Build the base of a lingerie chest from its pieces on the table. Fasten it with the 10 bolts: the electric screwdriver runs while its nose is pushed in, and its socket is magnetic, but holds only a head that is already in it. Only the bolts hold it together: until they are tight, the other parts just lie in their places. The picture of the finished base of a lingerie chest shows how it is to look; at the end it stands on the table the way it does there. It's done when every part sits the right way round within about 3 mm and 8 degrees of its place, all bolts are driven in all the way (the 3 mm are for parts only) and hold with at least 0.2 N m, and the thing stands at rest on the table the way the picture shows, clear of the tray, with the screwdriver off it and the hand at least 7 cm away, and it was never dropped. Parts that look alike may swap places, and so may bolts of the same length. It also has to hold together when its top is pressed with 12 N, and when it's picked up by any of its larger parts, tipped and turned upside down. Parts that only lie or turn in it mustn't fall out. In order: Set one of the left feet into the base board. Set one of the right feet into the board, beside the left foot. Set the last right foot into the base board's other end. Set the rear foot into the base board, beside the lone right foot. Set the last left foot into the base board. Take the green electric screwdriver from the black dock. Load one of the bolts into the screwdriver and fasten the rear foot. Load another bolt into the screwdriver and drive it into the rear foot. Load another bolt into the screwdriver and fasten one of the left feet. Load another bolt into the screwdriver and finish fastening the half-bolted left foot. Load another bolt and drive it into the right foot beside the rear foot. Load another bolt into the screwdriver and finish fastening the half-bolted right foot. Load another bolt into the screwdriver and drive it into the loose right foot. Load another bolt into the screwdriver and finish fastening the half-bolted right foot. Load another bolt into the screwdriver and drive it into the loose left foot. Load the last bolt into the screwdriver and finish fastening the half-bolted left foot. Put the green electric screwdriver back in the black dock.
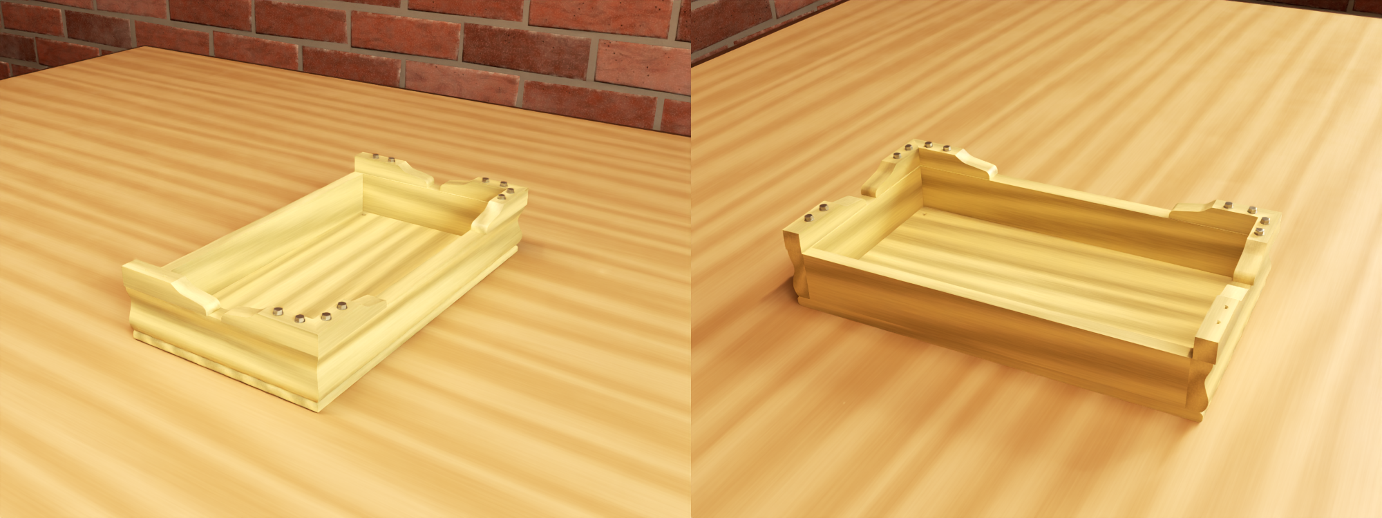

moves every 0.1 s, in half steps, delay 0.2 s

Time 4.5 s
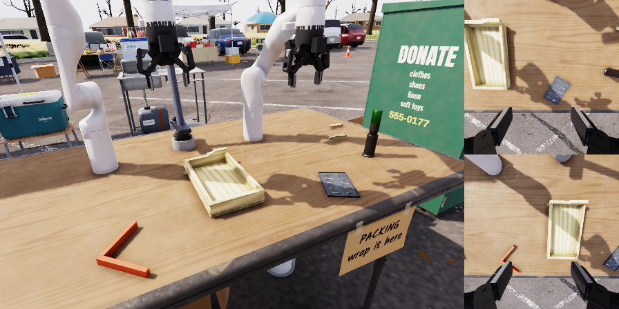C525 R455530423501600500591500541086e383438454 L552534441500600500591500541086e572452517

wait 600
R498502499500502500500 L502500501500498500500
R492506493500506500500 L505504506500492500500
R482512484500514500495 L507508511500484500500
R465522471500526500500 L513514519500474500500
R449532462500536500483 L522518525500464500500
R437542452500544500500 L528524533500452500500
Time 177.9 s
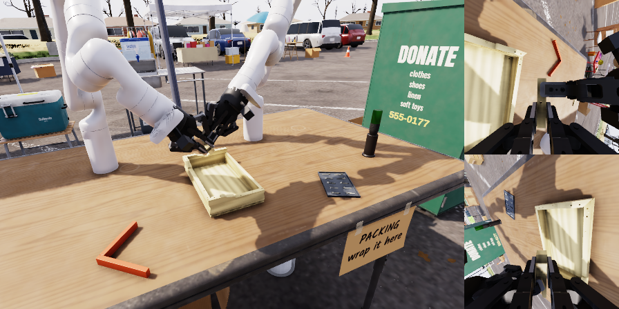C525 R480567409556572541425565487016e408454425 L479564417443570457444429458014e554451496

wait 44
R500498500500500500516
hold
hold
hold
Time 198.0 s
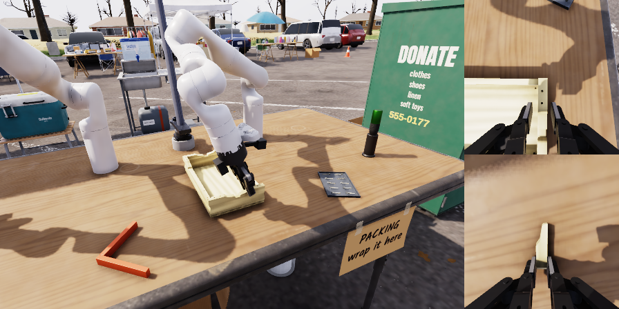C525 R301610381501600500598499518016e367485380 L507597401532594514540500408030e462495462

R527462506501484496500 L499456504501514511500
R547466512502474494500 L497454510503524518500
R567472512500462492500 L497456512503534526500e563420519
R581478514501452490500 L496458513501540532500e594406521
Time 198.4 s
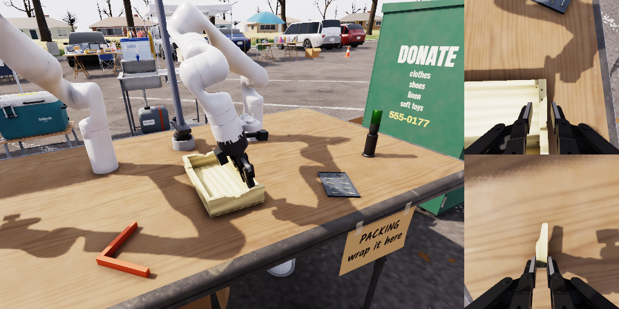C525 R304603381502600500597498524016e370480383 L507590402528595512534502406030e465488465

R591482518499448489500 L494458513499544533500e614402525
R592482519500446487500 L492456514497548532504e625412529
R592482519498446487500 L492456514494548534500e629424530
R594482519496446486500 L494454513490546533500e628436532
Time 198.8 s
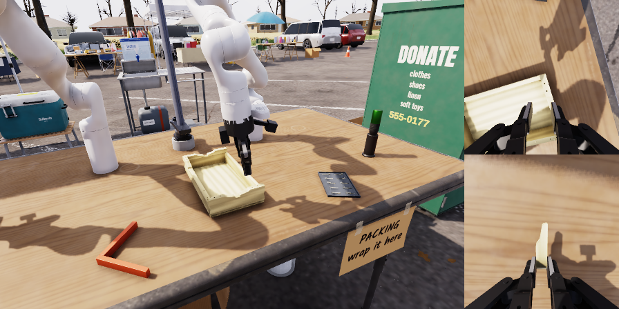C525 R321598385509600502584492554016e377470392 L505581404511599508506507400030e482470469

R592482521496448486500 L496456513489544530500e621450534
R589482518494450486500 L494458515487544530500e615462534
R589484518494450486500 L494460515485544529500e613470535
R590484520491450487500 L495460515483544530500e609478534
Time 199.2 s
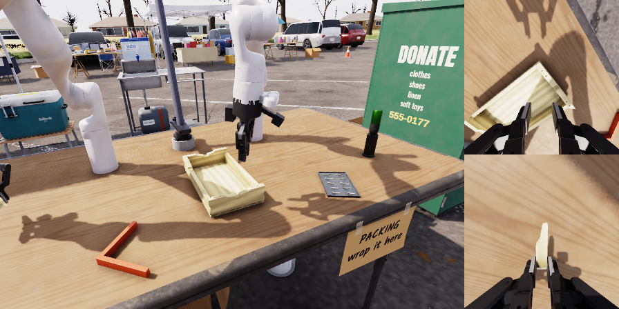C525 R340594389517598504556487582016e383461403 L504572407490599501470498404034e508456477

R589482518489450486500 L496460513481542530503e604486535
R584482519489452486500 L494462513479540527500e601494532
R583482516489454486500 L494462513478540527497e601500532
R585482517487454486500 L494462513476540526500e601508532
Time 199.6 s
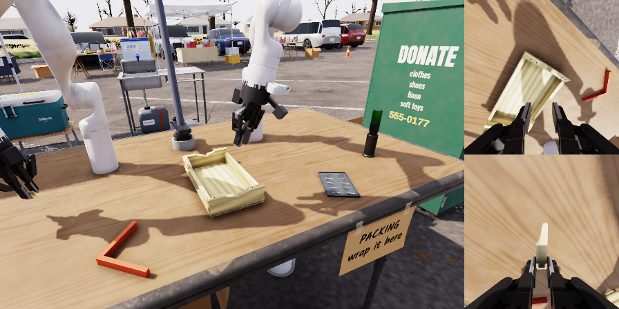C525 R359590393525597506521489597016e385453414 L502563410470595495444478420035e530451484

R585482517487454486500 L496464513474538526500e606516531
R585482517486454485500 L494464515474536526500e608524530
R587480517484452485500 L495464511472534525500e602528528
R591480518484452483500 L490468512470534524500
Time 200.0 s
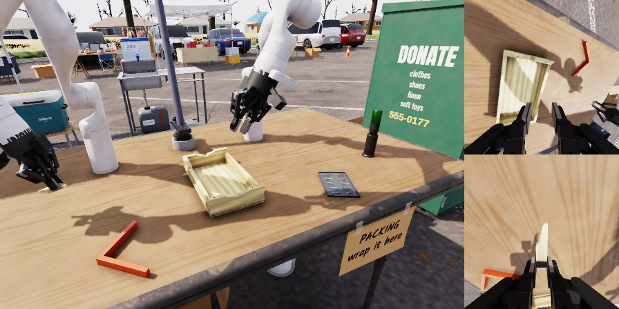C525 R377586397532594508485497599016e386447425 L501554413452587490429455446032e551452492

R592482519482452482500 L483480508472530523500
R594484519480450484500 L474496505478522518500e540522499
R592482519478452483500 L467514499486514513500
R594480519478452483500 L463528497
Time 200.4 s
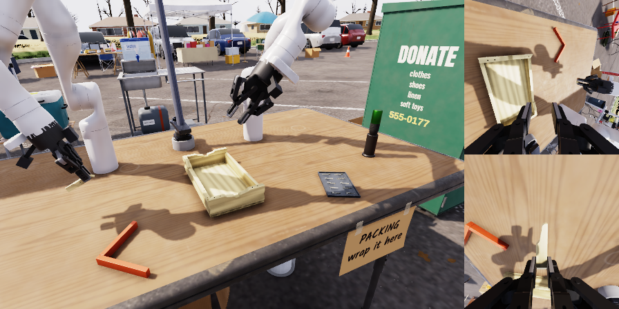C525 R397583402540591510452512587016e386444433 L499547416437576486428435476032e568457498

R593480517477454481500 L470530495498502501500
R594480519477454481500 L478524498
R594480519475454480500 L487514496
R593480517474454482500
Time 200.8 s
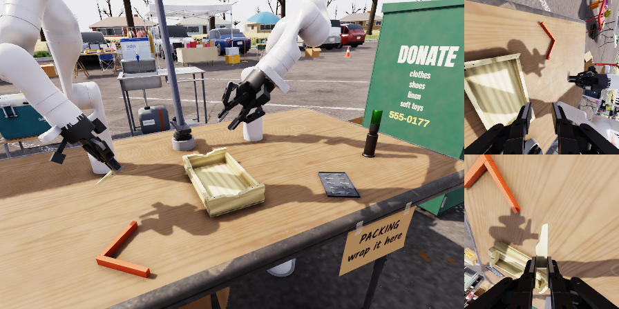C525 R417579406547588511427531561016e386442439 L492552415432572485430430486032e570460494

R591480516472456481500
R593480517472456481500
R592480519470456481500
R593482517471458479500
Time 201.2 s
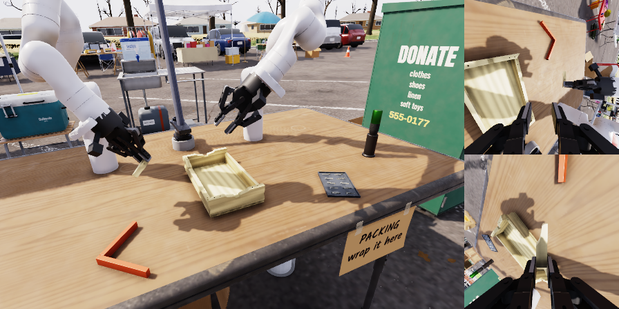C525 R434575410553584513418548531016e387441442 L490554415432572485430430486032e570461492

R593482517469460478500e523504499
R595482518468460480500
R589482516468462480500
R577486514472466483500
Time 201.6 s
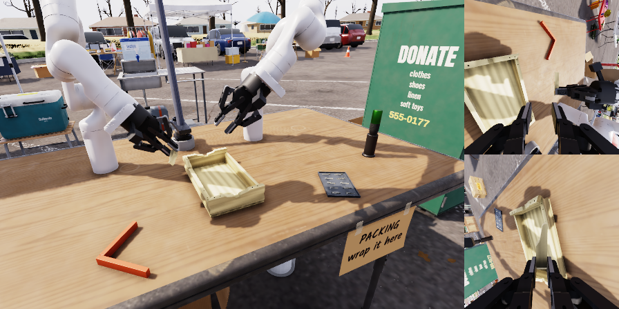C525 R456571415562577514423563488016e390442442 L490554415432572485430430486032e570461492

R560488509479474486500
R542490506486484490500
R523496500492492493500
hold
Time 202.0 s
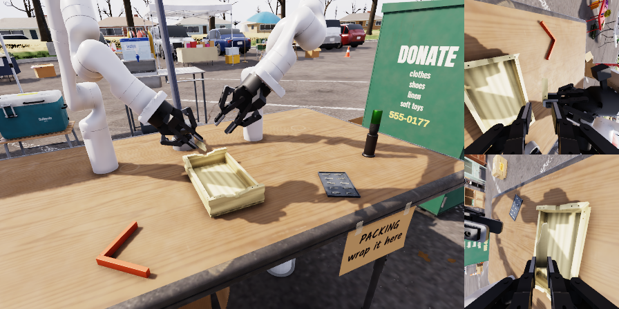C525 R472567420567573516438566457016e394443441 L490554415432572485430430486032e570460492

hold
hold
hold
hold
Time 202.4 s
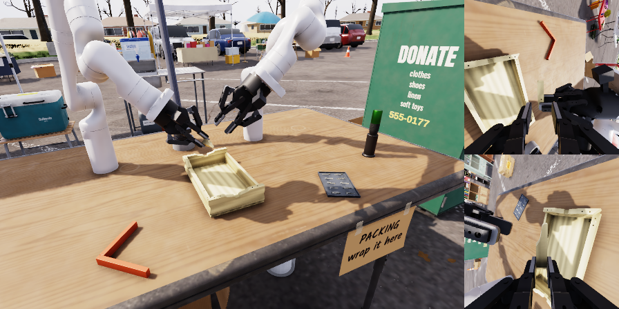C525 R475567420568571516442566453016e395443441 L490554415432572485430430486032e570460492

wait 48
L496504499
L492510500500498500500
L484518499
L478524498500498500500
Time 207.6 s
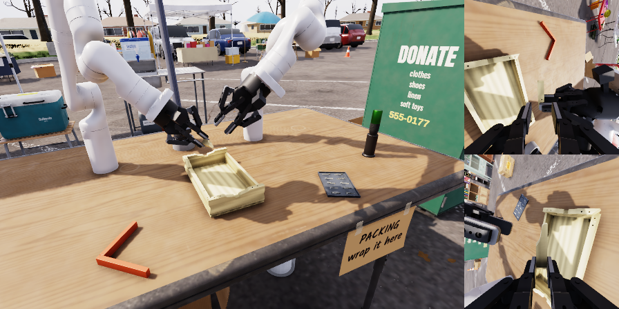C525 R475567420568571516442566453016e395443441 L490554415432572485430430486032e570461492

L476526497500498500500
L476526497
L478524498
L480522496
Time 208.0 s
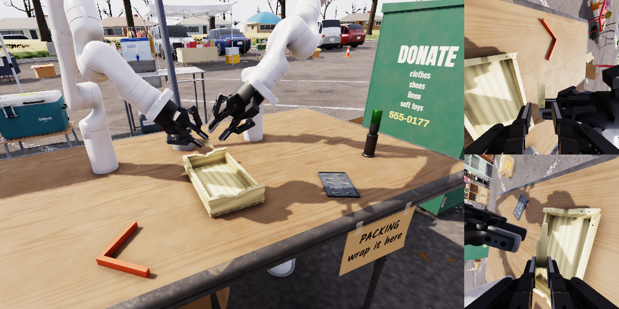C525 R475567420568571516442566453016e395443441 L485559414432572484430430484032e569462489

L487516496
L490510497
L494506498
L496502501
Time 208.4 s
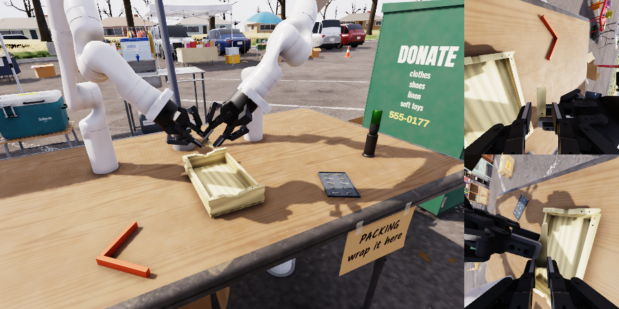C525 R475567420568571516442566453016e395443441 L481563413432572484430430484032e568464485

hold
L502498501500498500468
L500500500
hold
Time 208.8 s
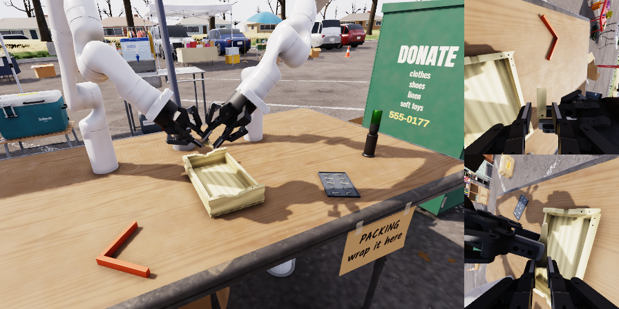C525 R475567420568571516442566453016e395443441 L481564413432572484430430484032e568464484

hold
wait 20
R500498500498500499515
hold
L500500500
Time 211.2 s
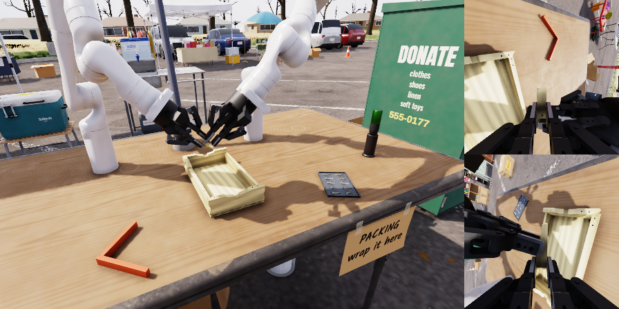C525 R475567420568571516442566453016e395443441 L481564413432572483430430484013e568464484

hold
hold
hold
R498500499 L502500501
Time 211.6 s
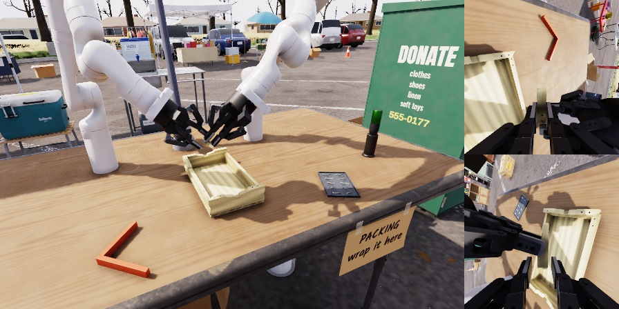C525 R475567420569571515442566452031e395443441 L481564413432572483430430484013e568464484

R496496499 L504502501
R488488497 L506506502
R483482495 L508510500
R474478490501500502500 L512514501497504497500
R462478487500500506500 L512516501493508494500
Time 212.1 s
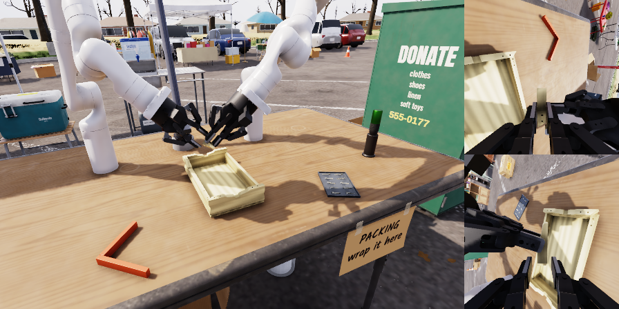C525 R474565419569571515442566452031e394443442 L482564414432572483430430484013e568465484

R448482478497500512500 L508516500486514492500
R436492471497500518500 L503514497479522486500
R426498461496500522500 L499512496474528482500
R417504457495500526500 L494510492469532478500
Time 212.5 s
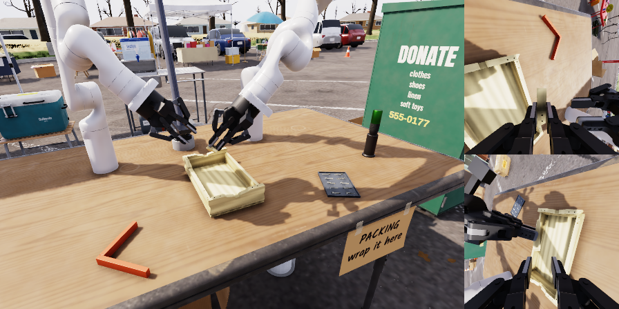C525 R465561416564575514438562452031e388440447 L484568414434574483426433495013e569466484

R413506456493498529504 L494510492468536476500
R412510453495498532500 L493510494469538476500
R410510453495500532500 L494510492470538474500
R408512452493500531497 L494510492470540474500
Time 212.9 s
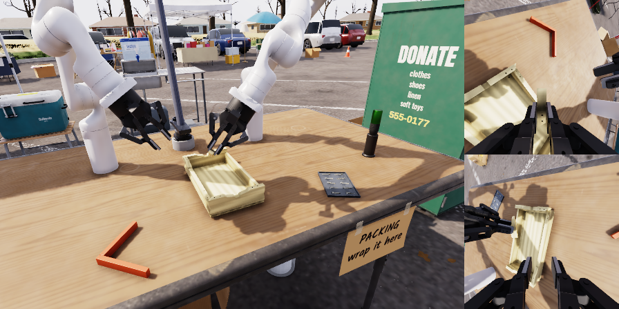C525 R447562407550586511428548449036e384439450 L483570413442580482419448528013e566464482

R408510452493500531500 L494510492472540475500
R408510452493500531500 L497510491474540476500
R408510452494500534500 L494510492474542474500
R408508450494500534500 L494510492474542474500
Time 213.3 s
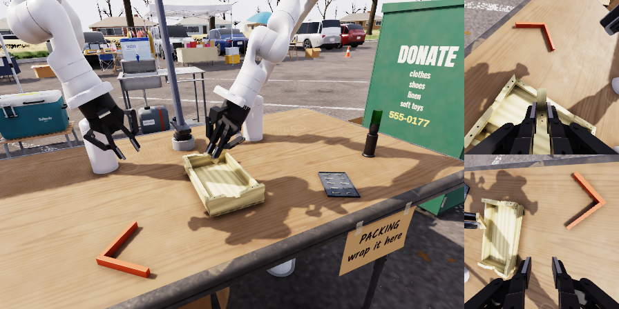C525 R428564396530595506420529447031e384439450 L482573411452585480425471560013e559462480

R414508454493500531500e523506486 L493512494476544474500
R421508458494500527500 L495512494479544473500
R439506467496498522500 L493510494479544473500
R454504478497500516500 L494510492481544473500
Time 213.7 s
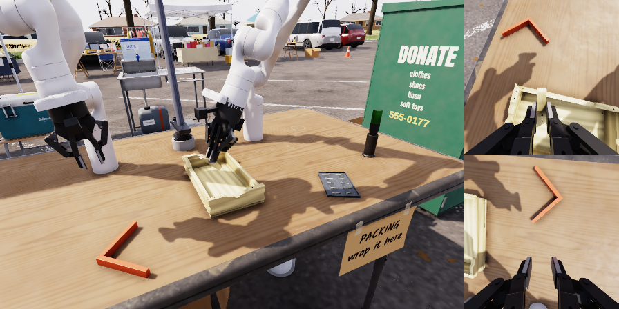C525 R411565387512599502416511447032e386440448 L481575410461589478442494581013e553461478

R473504486497500512500 L494510492481544472500
L494510492483544472500
L494508492485546473500e471502485
R500500500 L496510493487546473500
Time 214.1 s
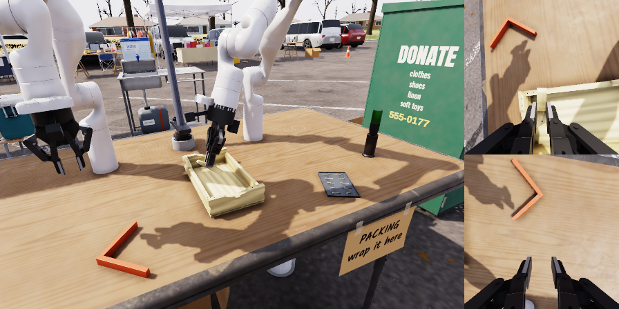C525 R401566382500600499416499446032e389441446 L479578408473593476477518596013e546460476

L493512494488546471500
L493510494488546471500
L494510492490546472500
L494512492492546471500
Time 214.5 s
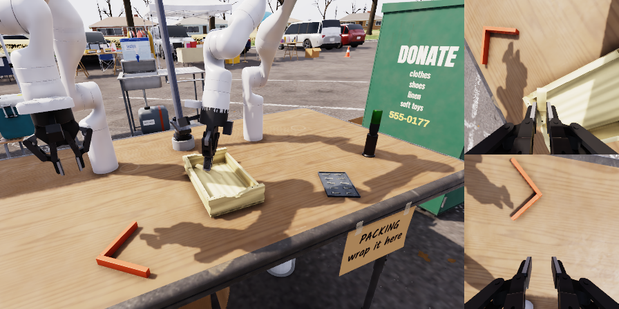C525 R401566382499600499416499446032e389441446 L478580407484595475515528595013e540461472

L493512494492546471500
L493510494494546471500
L494510492496546470500
L494512492498546470500
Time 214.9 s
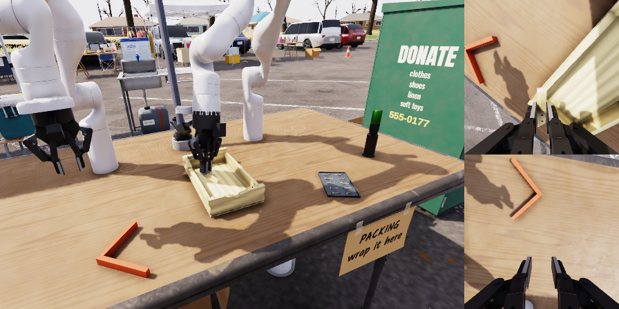C525 R401566382499600499416499446032e389441446 L477582405495596473552526581013e533463468

L493510494498546470500
L496512493498544472500
L493516494499538475500e473522478
L495520494502530480500
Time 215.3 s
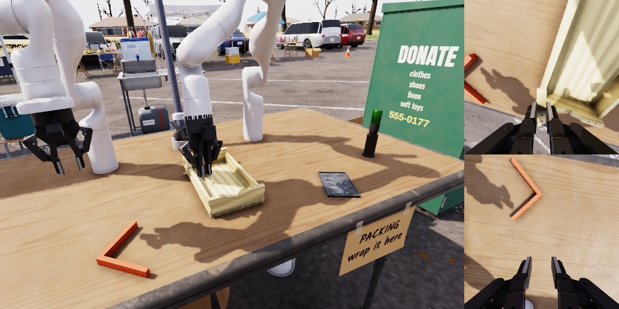C525 R401566382499600499416499446032e389441446 L477585403506596472581512558013e526466464

L497524497502520486500
L498530499500510492500
L500530500
L499526502500502500500
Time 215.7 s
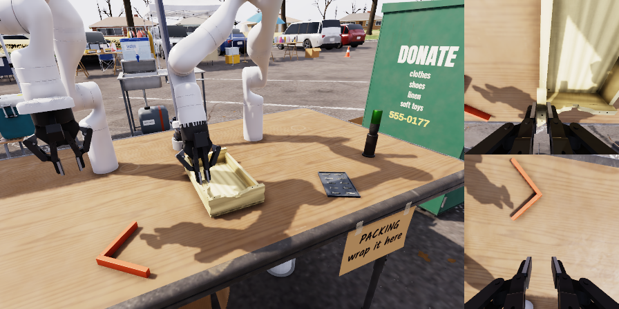C525 R401566382499600499416499446032e389441446 L476588402512595471591501542013e522470459

L500516500
L500512500
hold
hold
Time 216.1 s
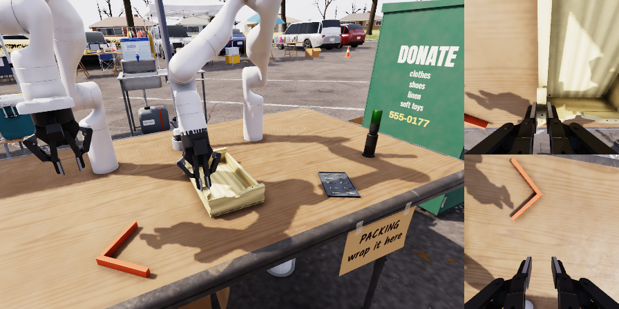C525 R401566382499600499416499446032e389441446 L476594402513595470592500540013e520473457

hold
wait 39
L502502499
L503504497
L504506495
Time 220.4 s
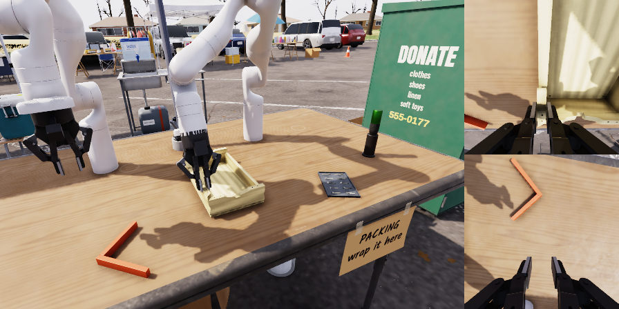C525 R401566382499600499416499446032e389441446 L476594402513595470592500540013e520473457

L504506495
L504506495498502499500
L501506496
L498506499500500500500
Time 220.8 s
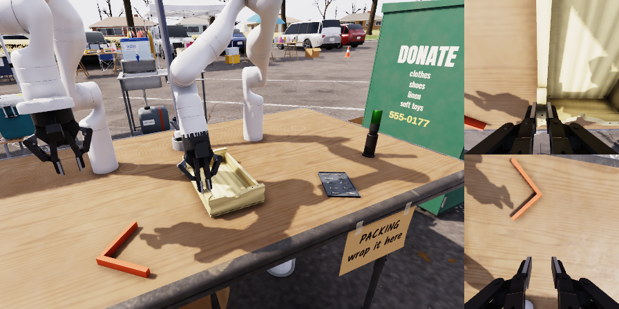C525 R401566382499600499416499446032e389441446 L476595401513595470592500540013e520474456

L500506500
L500506500
L501506502
L501508502
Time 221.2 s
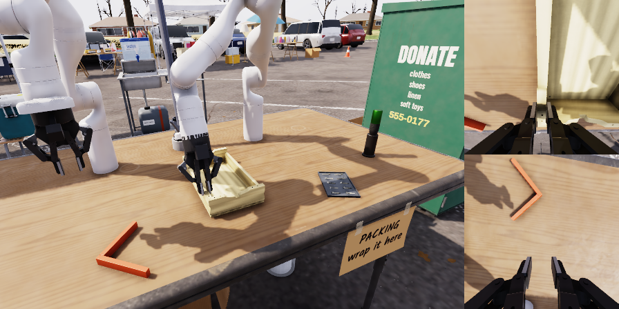C525 R401566382499600499416499446032e389441446 L477596401513594470592500540013e520474456

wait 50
L501508502500500500516
hold
hold
hold
hold
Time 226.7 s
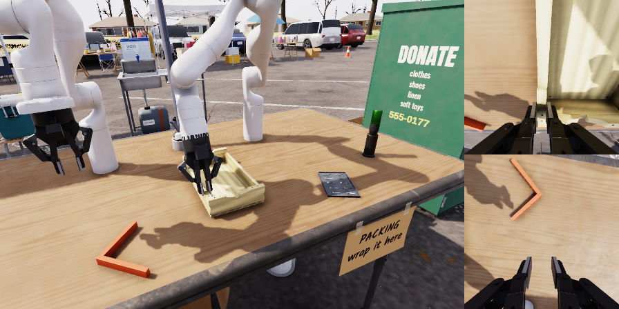C525 R401566382499600499416499446032e389441446 L477597401513594469592500540016e520474456

L500494500
L500488500
L504476501
L509470505502496501500
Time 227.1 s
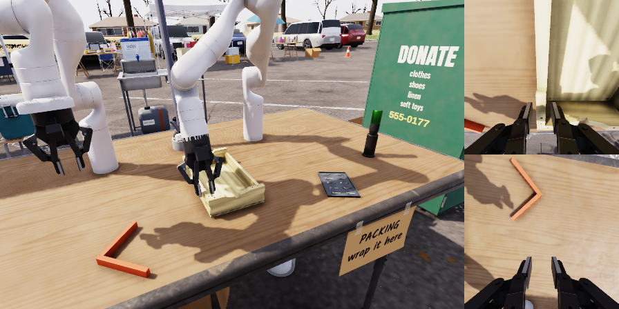C525 R401566382499600499416499446032e389441446 L477598401513594470592500540030e520474456

L524468509506490500500
L541472518511482499500
L564476525513472498500
L580484534516464496503
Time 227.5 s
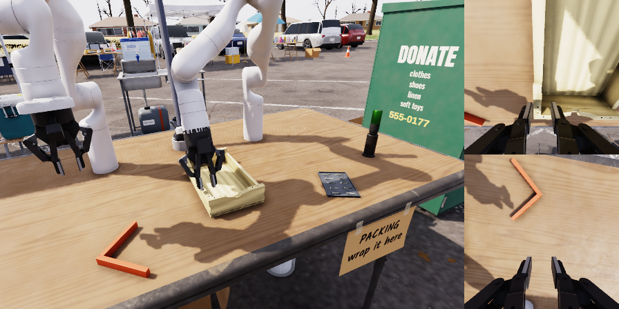C525 R401566382499600499416499446032e389441446 L478593402513595471591500541030e522471458

L593492540518460495500
L598494543519458493507
L600494544517456491500
L598494543516456488503
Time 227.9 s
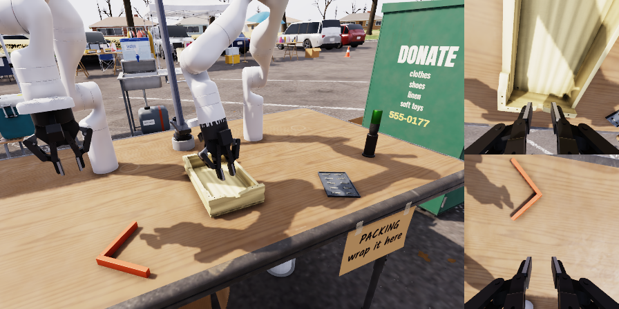C525 R401566382499600499416499446032e389441446 L492588408520597484580493560030e529468462

L600494542517456486500e526508497
L600496542515456484505
L601496540514456481500
L597496539514458479504
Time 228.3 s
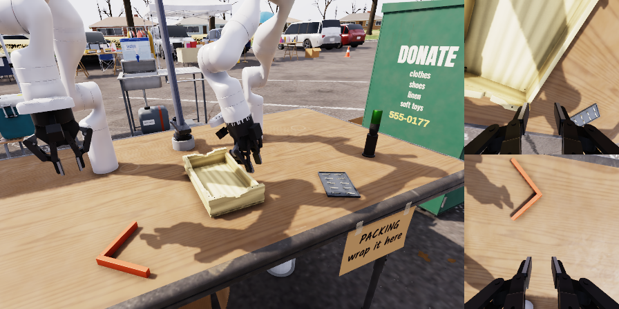C525 R401566382499600499416499446032e389441446 L515586419529595505554479582040e534468463

L601494540513458477500
L600496542511460476504
L598492541510462474500
L600494542510462472503
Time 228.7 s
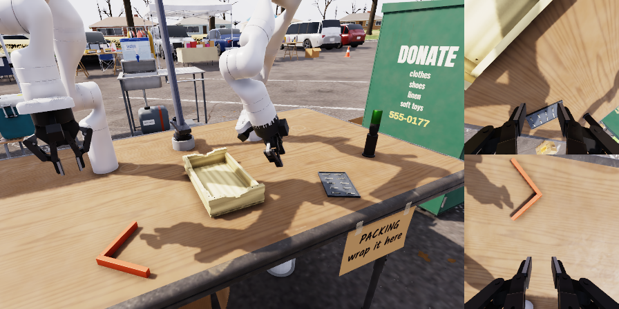C525 R401566382499600499416499446032e389441446 L536585428538589525522465591049e538470462

L598494541509464469500
L600494544508464467500
L598494541508466467500e518528480
L599494540506468464500
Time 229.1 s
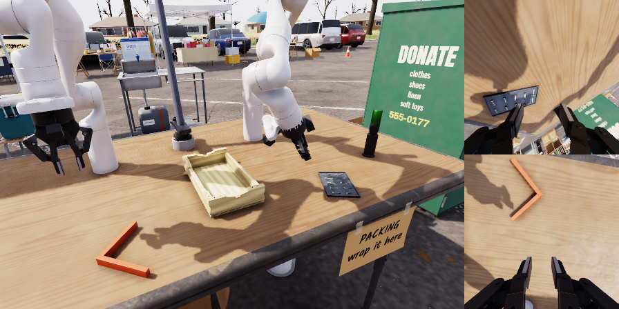C525 R401566382499600499416499446032e389441446 L556584437545579543489458590057e541473460

L596494541507470462500
L594492540505472462505
L596492541506474460500
L596492541504476459500
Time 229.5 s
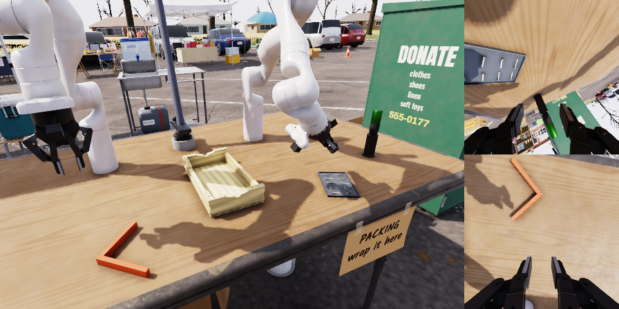C525 R401566382499600499416499446032e389441446 L577582446550564558457460581057e545479456

L596492541504478459497
L596490541502480457500
L591494539504482457500
L589496539504484459500e528552481
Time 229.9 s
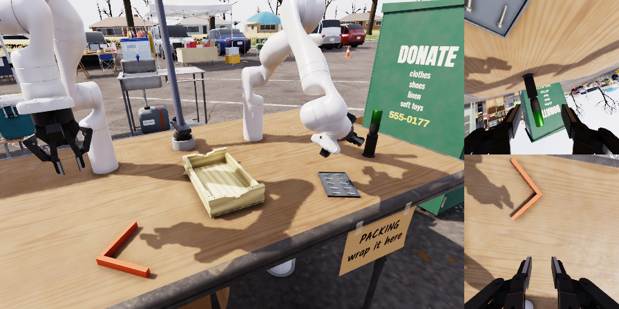C525 R401566382499600499416499446032e389441446 L597581455554547570433474569062e548486452

L579498538501488467500
L564502538501494475500
L545504532503498484500
L529506527
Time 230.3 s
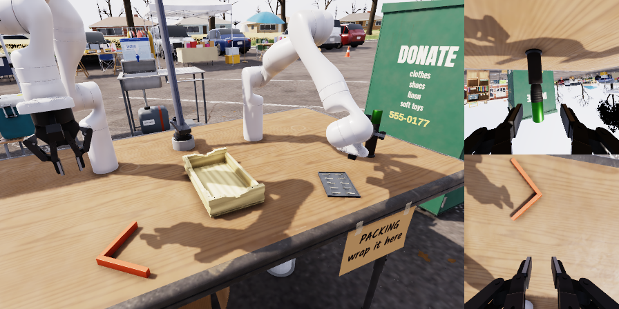C525 R401566382499600499416499446032e389441446 L616580463555529578420494559059e554496448

L518504518501500498500
L511504512
L505502506
L499502502
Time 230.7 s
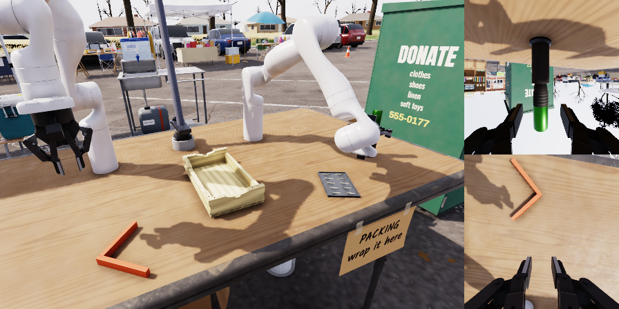C525 R401566382499600499416499446032e389441446 L623581469556524579418499558059e557499448

hold
hold
hold
hold
